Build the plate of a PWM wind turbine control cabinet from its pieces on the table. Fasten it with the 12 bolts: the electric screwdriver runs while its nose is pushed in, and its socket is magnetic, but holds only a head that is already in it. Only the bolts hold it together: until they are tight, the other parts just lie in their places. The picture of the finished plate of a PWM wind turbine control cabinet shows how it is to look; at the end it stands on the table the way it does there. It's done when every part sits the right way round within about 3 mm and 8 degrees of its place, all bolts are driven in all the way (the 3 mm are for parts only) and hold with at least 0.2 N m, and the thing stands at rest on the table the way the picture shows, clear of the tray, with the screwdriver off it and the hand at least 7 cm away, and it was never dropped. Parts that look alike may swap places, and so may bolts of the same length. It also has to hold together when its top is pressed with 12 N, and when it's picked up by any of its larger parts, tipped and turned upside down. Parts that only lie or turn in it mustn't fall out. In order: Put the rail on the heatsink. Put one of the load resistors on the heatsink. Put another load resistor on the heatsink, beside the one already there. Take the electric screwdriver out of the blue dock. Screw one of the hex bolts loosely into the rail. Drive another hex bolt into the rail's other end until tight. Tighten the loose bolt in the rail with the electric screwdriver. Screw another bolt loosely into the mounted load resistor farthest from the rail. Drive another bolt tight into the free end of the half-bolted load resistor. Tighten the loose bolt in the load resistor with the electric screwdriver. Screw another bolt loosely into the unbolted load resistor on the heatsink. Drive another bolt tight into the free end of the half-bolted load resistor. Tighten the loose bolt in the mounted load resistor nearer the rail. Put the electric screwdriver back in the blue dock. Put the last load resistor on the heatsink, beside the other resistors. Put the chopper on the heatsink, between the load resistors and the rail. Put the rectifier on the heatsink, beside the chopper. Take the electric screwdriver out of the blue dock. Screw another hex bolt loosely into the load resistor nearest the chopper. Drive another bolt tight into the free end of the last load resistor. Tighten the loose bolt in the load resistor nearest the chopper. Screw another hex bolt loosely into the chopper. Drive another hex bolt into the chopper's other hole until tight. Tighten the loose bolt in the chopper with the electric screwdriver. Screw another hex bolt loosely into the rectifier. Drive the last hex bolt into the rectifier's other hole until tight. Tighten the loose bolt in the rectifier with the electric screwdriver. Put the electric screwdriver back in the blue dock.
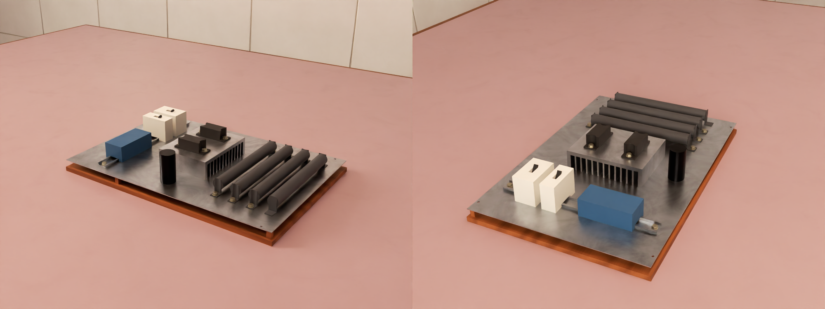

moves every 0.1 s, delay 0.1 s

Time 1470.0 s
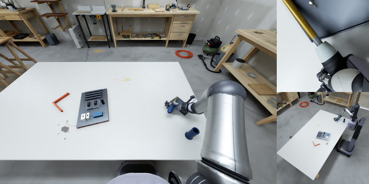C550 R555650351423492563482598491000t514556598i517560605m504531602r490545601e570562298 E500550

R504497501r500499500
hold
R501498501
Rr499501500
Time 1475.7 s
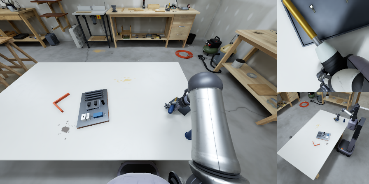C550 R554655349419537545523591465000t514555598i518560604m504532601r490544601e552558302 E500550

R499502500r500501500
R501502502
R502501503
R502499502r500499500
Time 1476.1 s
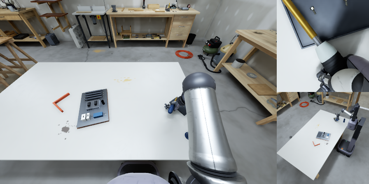C550 R555656349420543541528588462000t514555598i518560604m504532601r490545601e548559303 E500550

R501498501501500500500r500498499
R501497501504502504500
R500496502507504509500r501500500
R500495502509506512500m500497498r500500501
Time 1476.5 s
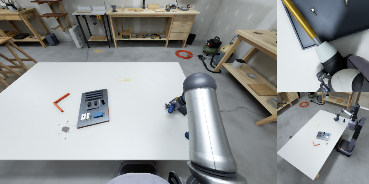C550 R555656350420541543526589464000t514555598i518560604m504532602r490544600e549559303 E500550

R500495502511507514500
R501494502511507515500
R501494502511507516500r500502500
R501493502511507516500m500498499r500503501
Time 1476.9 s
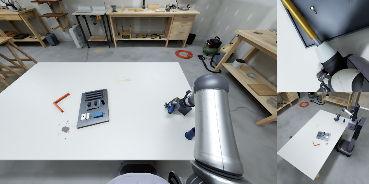C550 R555654351418523553510596473000t514555598i518560604m504531601r490544601e557559301 E500550

R501494502511506516500r500502500
R499495500508505512500r500497499
R498496499505503508500
R497496499504502506500
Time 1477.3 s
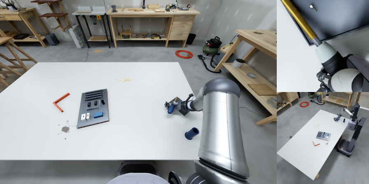C550 R555652351420505560493598483000t514555598i518560604m504532601r490545601e566561299 E500550

R498495499505502506500r500501500
R500495500504502506500r500503501
R502496501r500502501
R502498501r500499499
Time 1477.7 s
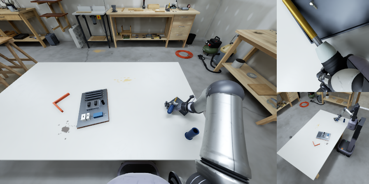C550 R555651351421497562486598488000t514556598i518560604m504532601r490545601e569563298 E500550

Rr500497499
hold
hold
Rr500501501
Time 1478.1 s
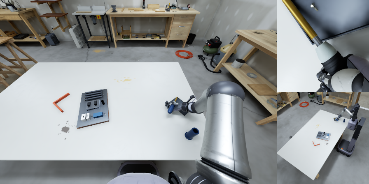C550 R556651351422496562485598488000t514556598i518560604m504532601r490543601e569563298 E500550

Rr500503501
hold
Rr500501500
Rr500497499
R499498499r501496498
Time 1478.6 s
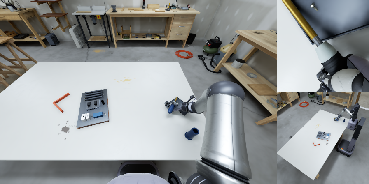C550 R556651351422496562485598488000t514556598i518560604m504532601r490546602e569563298 E500550

R499496498r500497499
R499494497r500501500
R498490496
R498485494
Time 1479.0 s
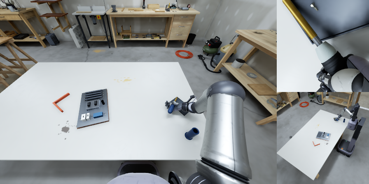C550 R556651351422496562485598488000t514556598i518560604m504532601r490543600e569563298 E500550

R498481493r500499500
R498482493r500498499
R498485495
R499490497r501500500
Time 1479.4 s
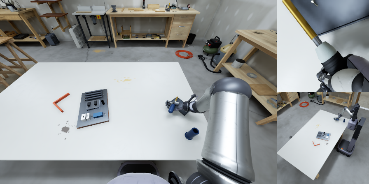C550 R555646349422496562485598488000t514556598i518560604m504532601r490544601e569558296 E500550

R499491498499502500500
R499487499497505500500e500486494
R498481499494508500500r500499500
R498474498491512501500
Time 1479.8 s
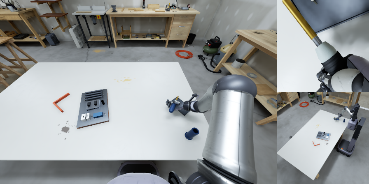C550 R555643349423496563485598487000t514556598i518560604m504532601r491544601e569555295 E500550

R500472499489516502500
R502476501487518504500r499501500
R505483503487520505500
R507490506487520506500
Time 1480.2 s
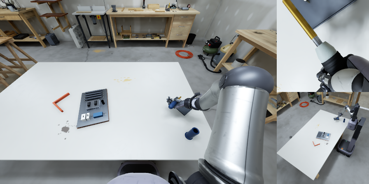C550 R556635349434502575480596480000t514556598i518560604m504532601r490543601e566545292 E500550

R508494507487520507500
R508495507487520507500r501499500
R508495507487520507500
R508495506487520507500
